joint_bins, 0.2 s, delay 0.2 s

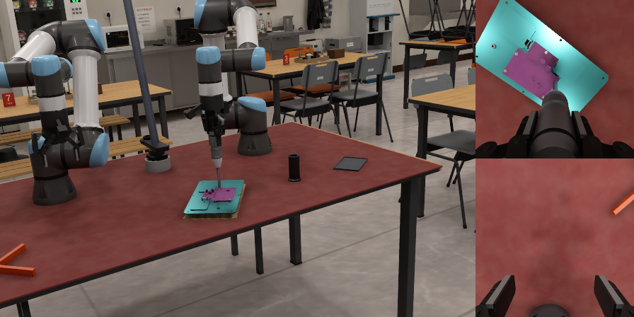R joints -28 -27 128 101 90 -28, 378 -437 986, 0 -1 -100, 0 -100 1, 81. L joints 31 5 107 113 90 -59, 426 47 961, 2 -1 -100, -100 0 -2, 36. Camera 1955 -728 1427, -83 47 -30, 50 86 -6

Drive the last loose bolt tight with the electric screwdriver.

128 128 128 128 128 128 241 128 128 128 128 128 128 0
